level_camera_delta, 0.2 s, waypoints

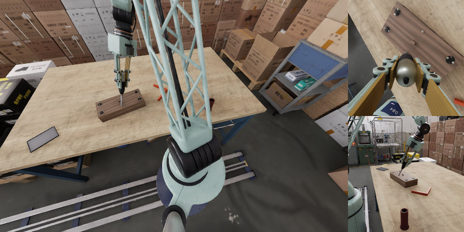R -313 466 563, -24 88 -41, 44 48 76, 35. Base. Camera 668, 0 82 57, 100 0 0

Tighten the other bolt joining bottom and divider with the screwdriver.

R500494500500501500488 B500500500
